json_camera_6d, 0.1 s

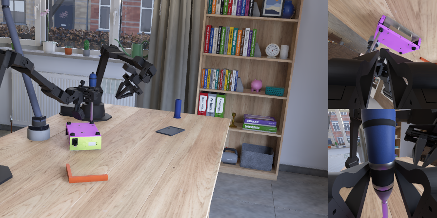R -325 -92 1727, 47 -25 85, 88 17 -44, 34. L -216 -60 1732, -77 63 -7, 50 53 -69, 13. Camera 1298, 7 -97 -22
{"right": {"position": [-0.325, -0.092, 1.727], "rotation": [0.034, -0.954, -0.299, 0.884, 0.168, -0.436], "gripper": 0.034}, "left": {"position": [-0.216, -0.060, 1.732], "rotation": [0.394, 0.566, 0.724, 0.501, 0.529, -0.685], "gripper": 0.013}}

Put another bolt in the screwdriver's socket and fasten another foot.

{"right": {"position": [-0.325, -0.092, 1.727], "rotation": [0.034, -0.954, -0.299, 0.884, 0.168, -0.436], "gripper": 0.029}, "left": {"position": [-0.216, -0.060, 1.732], "rotation": [0.394, 0.566, 0.724, 0.501, 0.529, -0.685], "gripper": 0.013}}
